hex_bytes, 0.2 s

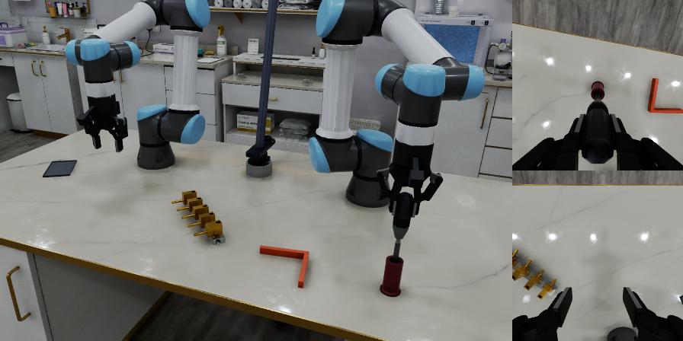R -434 443 1223, 0 100 0, -93 0 36, 70. L 325 444 850, 0 100 0, -98 0 19, 34. Camera 674, 0 39 92, 100 -1 0

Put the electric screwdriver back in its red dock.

8008008008008008002E67FC7FF8ED800800800FFF
